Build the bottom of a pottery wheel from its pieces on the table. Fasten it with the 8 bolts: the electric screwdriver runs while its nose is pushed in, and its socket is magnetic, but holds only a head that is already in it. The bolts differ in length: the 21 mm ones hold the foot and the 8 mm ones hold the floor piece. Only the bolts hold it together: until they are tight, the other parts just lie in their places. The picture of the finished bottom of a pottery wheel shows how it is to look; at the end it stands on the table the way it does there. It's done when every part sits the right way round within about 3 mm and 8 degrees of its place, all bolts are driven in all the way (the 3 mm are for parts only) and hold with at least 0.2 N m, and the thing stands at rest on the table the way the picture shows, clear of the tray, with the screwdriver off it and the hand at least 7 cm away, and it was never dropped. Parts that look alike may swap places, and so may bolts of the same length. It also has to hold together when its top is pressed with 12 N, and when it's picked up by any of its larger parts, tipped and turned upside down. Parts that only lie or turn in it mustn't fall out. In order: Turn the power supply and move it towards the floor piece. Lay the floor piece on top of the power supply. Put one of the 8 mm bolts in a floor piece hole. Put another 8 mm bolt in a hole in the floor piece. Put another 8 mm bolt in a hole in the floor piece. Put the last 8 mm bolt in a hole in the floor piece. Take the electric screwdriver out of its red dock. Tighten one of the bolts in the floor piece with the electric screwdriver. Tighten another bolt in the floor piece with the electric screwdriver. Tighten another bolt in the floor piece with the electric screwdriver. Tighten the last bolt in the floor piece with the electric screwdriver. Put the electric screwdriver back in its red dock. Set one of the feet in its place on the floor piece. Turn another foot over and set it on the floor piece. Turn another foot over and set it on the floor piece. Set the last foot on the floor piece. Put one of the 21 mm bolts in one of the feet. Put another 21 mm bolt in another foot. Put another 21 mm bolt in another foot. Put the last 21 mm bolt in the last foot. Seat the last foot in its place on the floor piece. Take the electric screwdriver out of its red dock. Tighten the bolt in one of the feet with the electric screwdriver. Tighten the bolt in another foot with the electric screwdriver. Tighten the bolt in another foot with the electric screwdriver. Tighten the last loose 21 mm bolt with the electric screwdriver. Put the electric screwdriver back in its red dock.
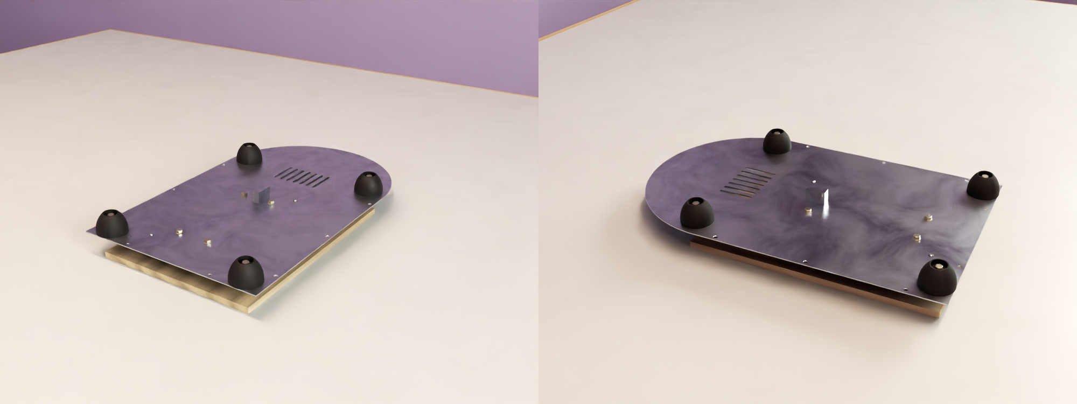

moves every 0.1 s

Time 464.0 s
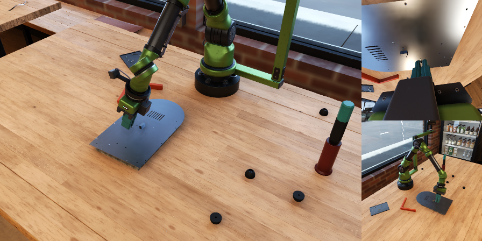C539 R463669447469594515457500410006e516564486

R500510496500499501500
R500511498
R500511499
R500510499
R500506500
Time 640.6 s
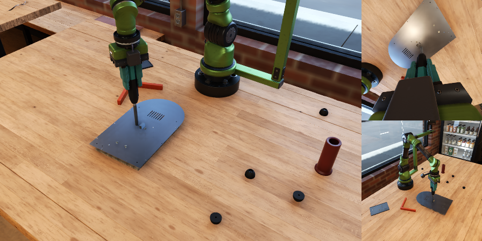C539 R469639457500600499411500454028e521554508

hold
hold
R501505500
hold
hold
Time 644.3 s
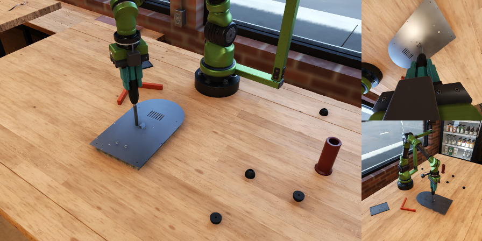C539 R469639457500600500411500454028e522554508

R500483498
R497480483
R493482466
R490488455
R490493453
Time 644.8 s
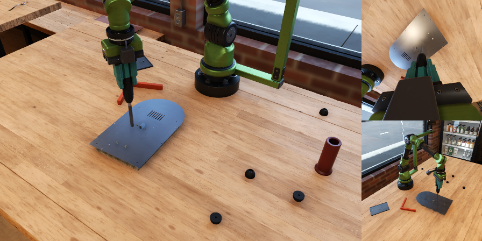C539 R466631446500600500411500454028e517557502

R492500460
R494506471
R496508484
R498507493
R500505498
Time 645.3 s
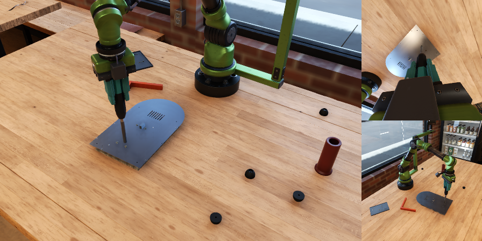C539 R463634432500600500411500454028e512563492

R500504500
R500503500
R500503501
hold
hold
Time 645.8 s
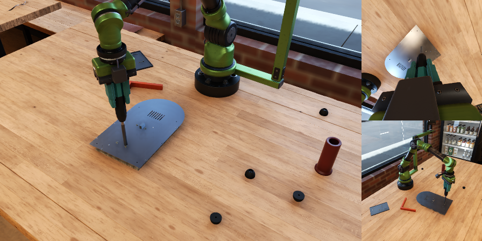C539 R463636432500600500411500454028e511563492

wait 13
R500501500
R500502500
R500502500
R500501500
R500502500
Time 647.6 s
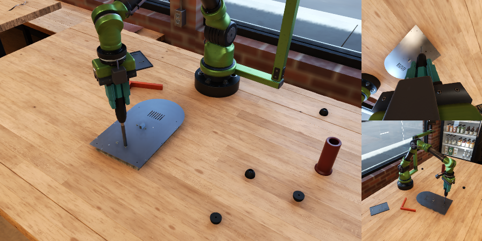C539 R463637432500600500411500454028e511563492

R500502500
R500504500
R500506500
R500507500
R500508500
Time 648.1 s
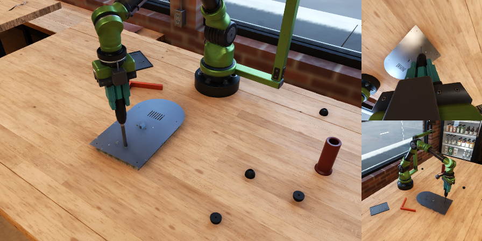C539 R463638432500600500411500454028e511563491

hold
R500505500
hold
hold
R500505500
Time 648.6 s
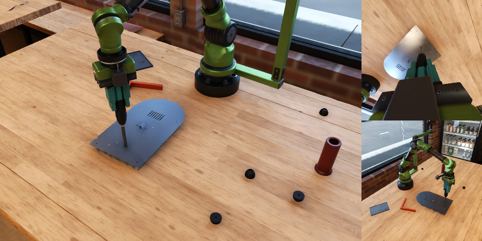C539 R463639432500600500411500454028e511563491

hold
hold
R500505500
hold
hold
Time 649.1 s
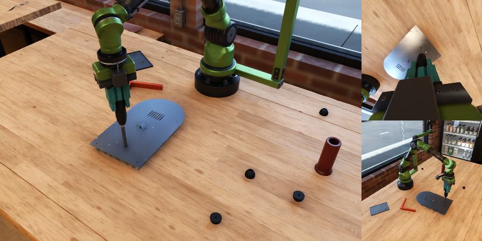C539 R463639432500600500411500454028e511563491

hold
R500505500
hold
hold
hold
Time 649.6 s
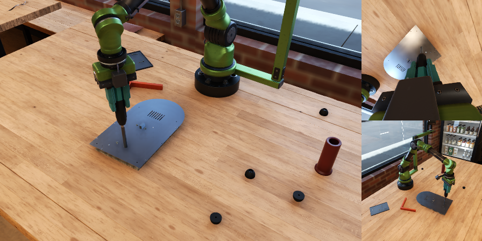C539 R463639432500600500411500454028e511564491

R500505501
hold
hold
hold
hold
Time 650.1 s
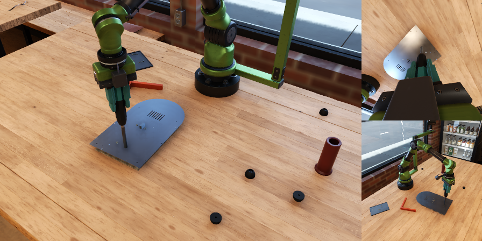C539 R463639432500600499411500454028e511563491

hold
hold
hold
hold
hold
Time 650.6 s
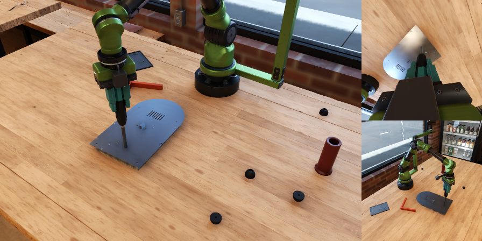C539 R463639432500600500412500453028e511563491

hold
hold
hold
hold
hold
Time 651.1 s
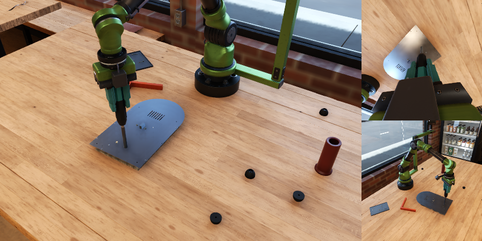C539 R463639432500600499411500454028e511563491

hold
hold
hold
hold
hold
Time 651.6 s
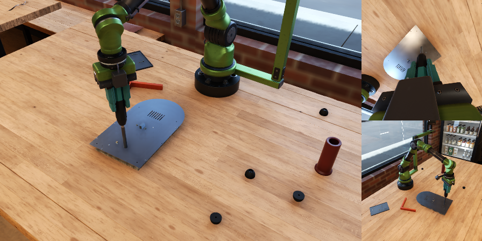C539 R463639432500600499411500454028e511563491

hold
hold
hold
hold
hold
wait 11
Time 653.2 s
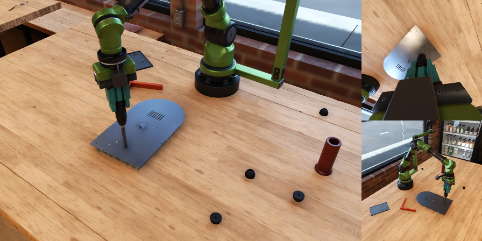C539 R463639432500600499411500454028e511563491

R500498500
R500489500
R495483503
R487477508
R483486510
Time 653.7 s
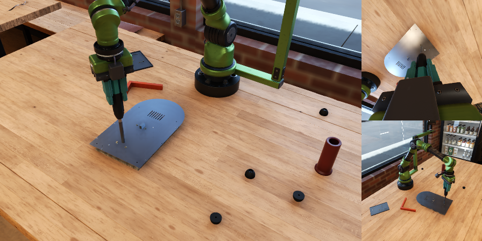C539 R461633434500600500411500454028e511563492

R485499509
R490507506
R495506503
R499504500
R500503500
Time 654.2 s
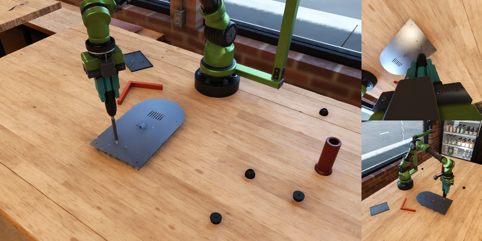C539 R456635436500600500411500454028e509564493

R500503500
R500502500
R500501500
hold
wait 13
R500500500
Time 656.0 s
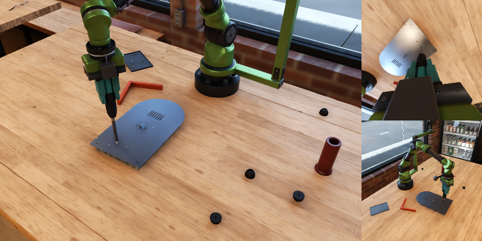C539 R456636436500600500411500454028e509564492

R500501500
R500502500
R500502500
R500502500
R500502500
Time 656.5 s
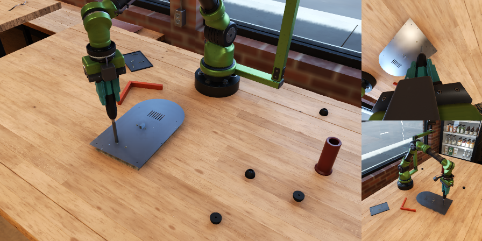C539 R456637436500600500411500454028e508564492

R500503500
R500505500
R500507500
R500508500
hold
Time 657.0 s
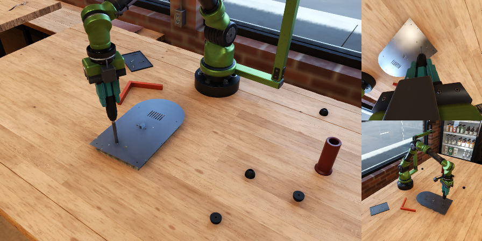C539 R456639436500600500411500454028e508564492

hold
hold
R500505500
hold
hold
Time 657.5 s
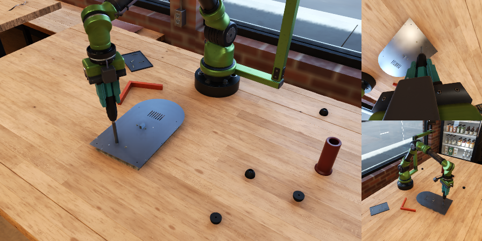C539 R456639436500600500411500454028e508564492

hold
R500505500
hold
hold
hold
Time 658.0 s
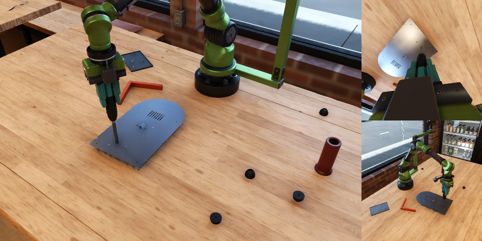C539 R456639436500600500411500454028e508564492

R500505500
hold
hold
R500505500
hold
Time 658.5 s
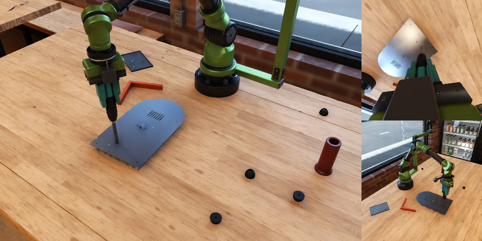C539 R456639436500600500411500454028e508564492

hold
hold
R500505500
hold
hold
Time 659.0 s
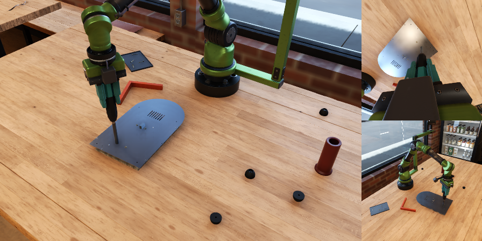C539 R456639436500600500411500454028e508564492

hold
hold
hold
hold
hold
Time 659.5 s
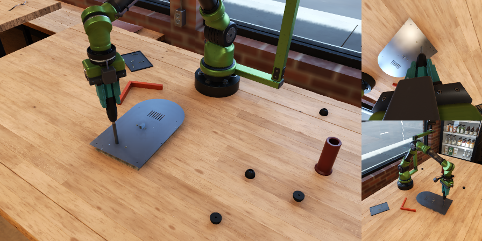C539 R456639436500600500412500453028e508564492

hold
hold
hold
hold
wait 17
R500503500
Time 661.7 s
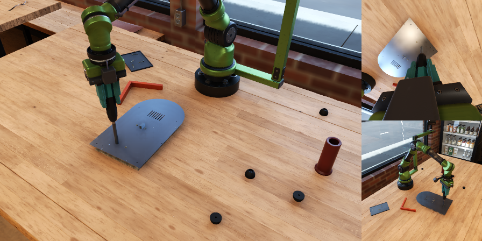C539 R456639436500600500411500454028e508564492

R500494501
R502483501
R516475498
R532472495
R544476493
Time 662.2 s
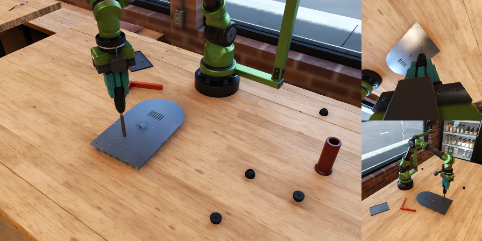C539 R463631435500600500411500454028e513561495

R549479494
R551482493
R551483493
R551485493
R552486494
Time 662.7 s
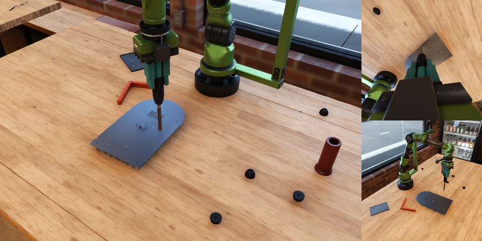C539 R492621432500600500411500454028e525555501

R553487493
R553488493
R553489493
R552491492
R553492492
